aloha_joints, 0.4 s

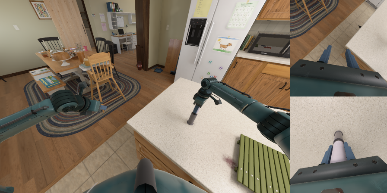R joints 66 40 -66 60 71 -88 -29, 573 -349 147, 0 0 -100, -71 71 0, 34. L joints 47 64 -51 126 47 -71 -133, 488 247 255, 63 -10 -77, -17 -99 0, 45. Torso joints 452. Base. Head 0 39. Camera 115 0 632, 78 0 -63, 0 -100 0
[0.818, 1.109, -0.891, 2.191, 0.816, -1.245, -2.324, 0.41, 1.153, 0.701, -1.151, 1.045, 1.232, -1.533, -0.502, 0.31, 0.452, 0.000, 0.000, 0.000, 0.001, 0.679]

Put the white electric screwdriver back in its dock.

[0.818, 1.109, -0.891, 2.191, 0.816, -1.245, -2.324, 0.41, 1.153, 0.702, -1.151, 1.042, 1.232, -1.532, -0.506, 0.56, 0.452, 0.000, 0.000, 0.000, -0.001, 0.679]
